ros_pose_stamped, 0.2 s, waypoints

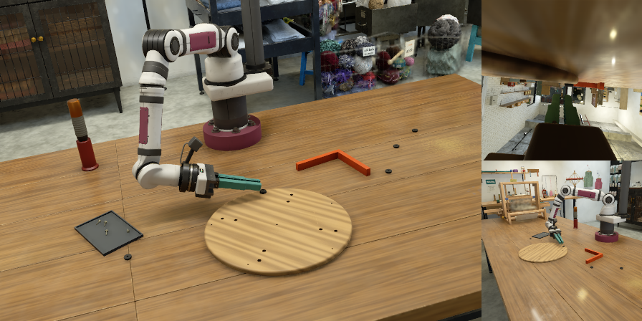R 367 -35 42, 12 95 -29, -99 13 -1, 6. Camera 1395 -280 634, -88 19 -45, 25 96 -10
pose: {position: {x: 0.3675, y: -0.0353, z: 0.0421}, orientation: {x: -0.532, y: 0.602, z: 0.392, w: 0.448}}
gripper: {position: 0.0060}

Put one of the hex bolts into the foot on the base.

pose: {position: {x: 0.3607, y: -0.0280, z: 0.0401}, orientation: {x: -0.534, y: 0.600, z: 0.394, w: 0.447}}
gripper: {position: 0.0004}
